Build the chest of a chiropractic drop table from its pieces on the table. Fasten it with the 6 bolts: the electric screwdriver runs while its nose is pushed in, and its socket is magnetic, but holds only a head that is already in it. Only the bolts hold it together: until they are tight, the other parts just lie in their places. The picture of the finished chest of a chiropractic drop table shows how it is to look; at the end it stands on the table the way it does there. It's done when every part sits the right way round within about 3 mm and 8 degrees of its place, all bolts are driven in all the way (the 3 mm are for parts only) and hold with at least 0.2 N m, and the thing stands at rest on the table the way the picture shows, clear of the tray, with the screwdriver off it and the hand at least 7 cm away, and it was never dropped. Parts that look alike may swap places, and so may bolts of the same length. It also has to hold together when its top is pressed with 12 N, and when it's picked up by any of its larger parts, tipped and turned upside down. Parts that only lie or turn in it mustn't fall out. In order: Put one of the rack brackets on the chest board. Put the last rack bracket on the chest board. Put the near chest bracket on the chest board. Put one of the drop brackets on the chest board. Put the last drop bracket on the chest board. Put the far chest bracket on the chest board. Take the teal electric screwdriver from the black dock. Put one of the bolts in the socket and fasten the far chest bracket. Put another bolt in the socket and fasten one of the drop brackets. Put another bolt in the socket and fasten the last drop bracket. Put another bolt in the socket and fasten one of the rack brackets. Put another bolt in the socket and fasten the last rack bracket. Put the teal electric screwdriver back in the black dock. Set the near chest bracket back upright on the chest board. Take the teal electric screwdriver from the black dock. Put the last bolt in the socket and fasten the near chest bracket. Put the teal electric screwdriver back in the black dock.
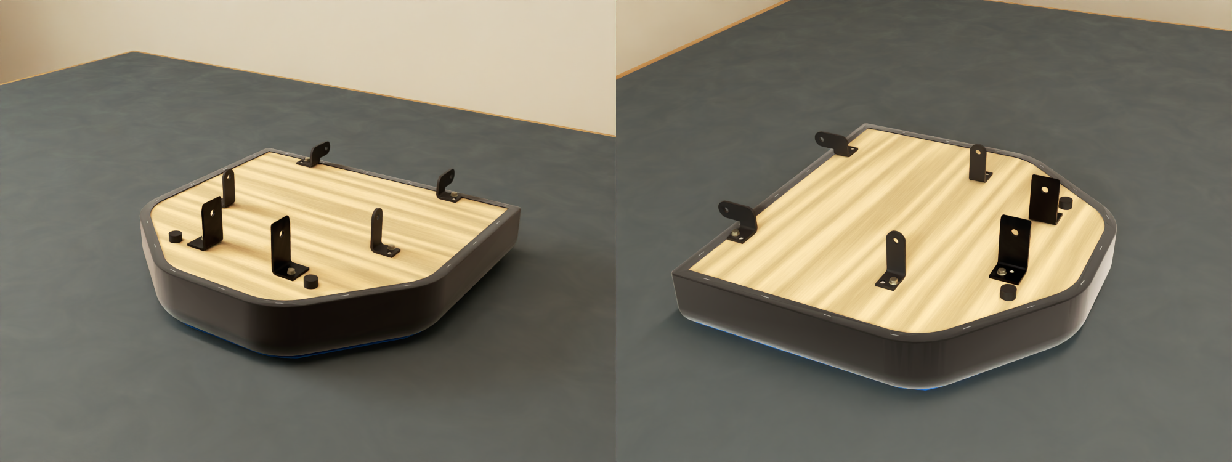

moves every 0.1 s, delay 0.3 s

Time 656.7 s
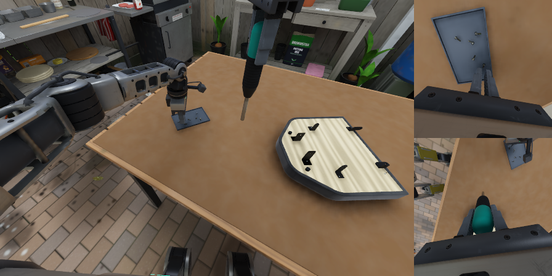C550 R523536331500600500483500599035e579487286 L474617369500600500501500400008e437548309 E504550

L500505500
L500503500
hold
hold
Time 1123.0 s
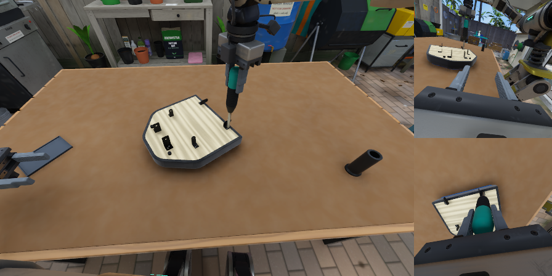C550 R518567353501600500556500417035e563501298 L396587299599500510510499401058e370539248 E504550

hold
hold
hold
hold
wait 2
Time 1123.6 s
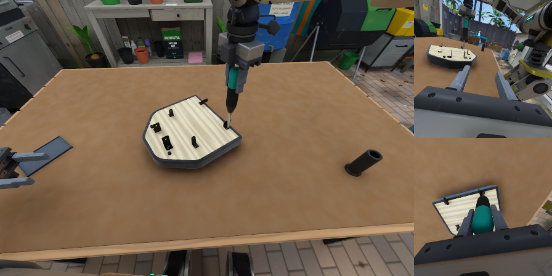C550 R518567353501600500555500417035e563501298 L396587299599500510510499401058e370539248 E504550

hold
hold
hold
hold
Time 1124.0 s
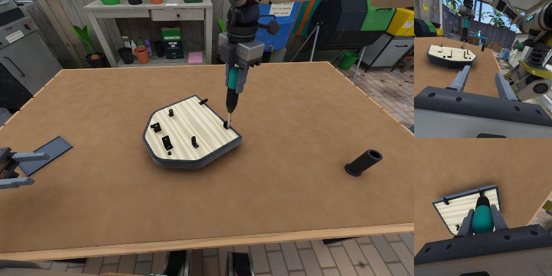C550 R518567353501600500555500417035e563501298 L396587299599500510510499401058e370539248 E504550

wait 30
R500504500
R500501500
R500495500
R500489500
R504485499500498500500
R509482497501494500500
R518492493500487500500
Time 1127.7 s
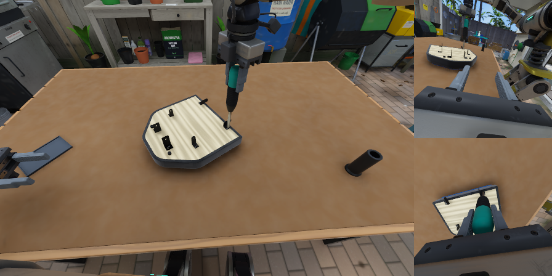C550 R518566353501600500555500417035e563501297 L396587299599500510510499401058e370539248 E504550

R527501490500480500500
R536508487500474500500
R542511485499469500500
R546509483499466500500
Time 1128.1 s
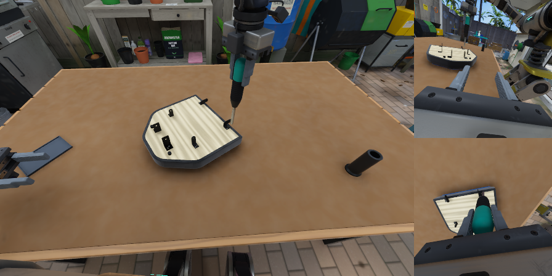C550 R524561351501600500567500425035e571498294 L396587299599500510510499401058e370539248 E504550

R548505482499465500500
R549501482499465500500e541504476
R549500482499464500500
R549497482500464500500
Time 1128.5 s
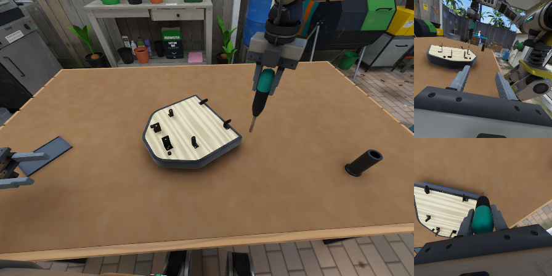C550 R543566344500600501593500464035e590500287 L396587299599500510510499401058e370539248 E504550

R549494482500464500500
R548492482500464500500
R548491481499465500500e527508469
R549490482499465500500
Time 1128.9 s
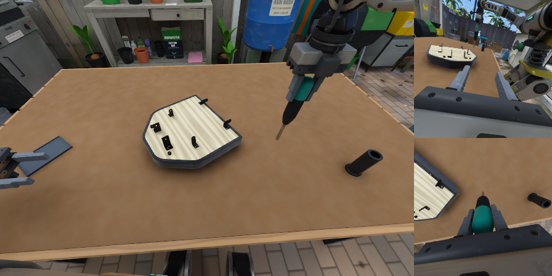C550 R565565336500600501598500518035e607504275 L396587299599500510510499401058e370539248 E504550

R548489483500464500500
R547486483500465500500
R546483483500466500500
R545479484500467500500e511505476
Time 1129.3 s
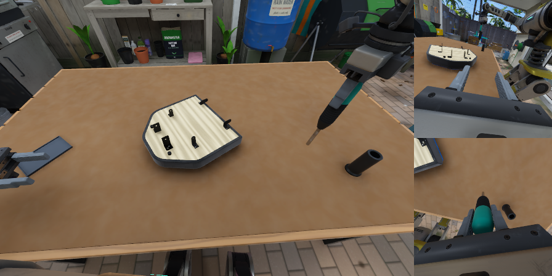C550 R586562328499600500576500565035e618508261 L396587299599500510510499401058e370539248 E504550

R543477483500468500500
R540479485500470500500
R537482488500473500500
R528491491500479500500 L500500500
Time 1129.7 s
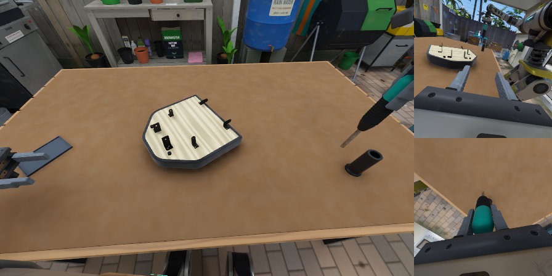C550 R606555321499600500534500594035e623512250 L396587299599500510510499401058e370539248 E504550

R518501494500485499500
R509508497500492499500
R503510499500497500500
R500507500
